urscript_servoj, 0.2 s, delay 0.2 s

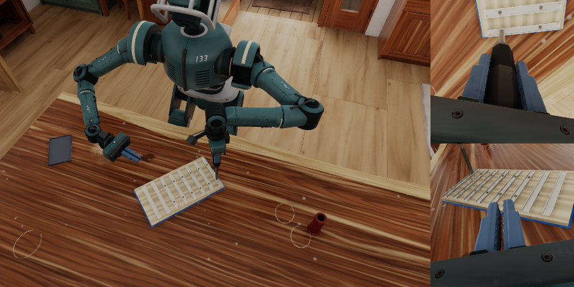R joints 33 57 -55 103 -35 41 -94, 433 -107 83, 17 97 -17, 99 -17 1, 5. L joints 95 54 -84 120 -82 97 7, 384 202 177, 1 0 -100, -86 -50 -1, 28. Torso joints 310. Base. Camera 978 407 1072, -57 -20 -80, -32 95 -1
servoj([0.5693, 0.9980, -0.9590, 1.7897, -0.6054, 0.7149, -1.6340]) # right
rq_move(243) # right
servoj([1.6591, 0.9426, -1.4651, 2.0999, -1.4390, 1.6951, 0.1237]) # left
rq_move(189) # left
set_torso([0.310])
set_base([0.000, 0.000, 0.0000])

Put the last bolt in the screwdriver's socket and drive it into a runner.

servoj([0.5699, 0.9971, -0.9595, 1.7884, -0.6058, 0.7153, -1.6336]) # right
rq_move(237) # right
servoj([1.6502, 0.9442, -1.4689, 2.1005, -1.4477, 1.6878, 0.1215]) # left
rq_move(255) # left
